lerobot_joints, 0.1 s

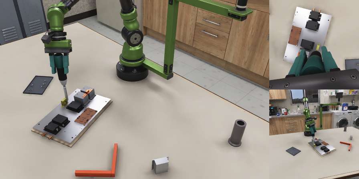R joints 20 7 15 111 3 59 101, 402 18 193, 24 26 -94, 73 -68 0, 38. Camera 781 890 757, -54 -60 -59, -74 67 0
{"j1.pos": 20.1, "j2.pos": 7.5, "j3.pos": 14.8, "j4.pos": 111.2, "j5.pos": 3.2, "j6.pos": 58.9, "j7.pos": 100.9, "grip.pos": 41}

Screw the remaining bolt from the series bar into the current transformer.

{"j1.pos": 20.0, "j2.pos": 7.4, "j3.pos": 14.7, "j4.pos": 111.2, "j5.pos": 3.1, "j6.pos": 59.0, "j7.pos": 101.0, "grip.pos": 2}
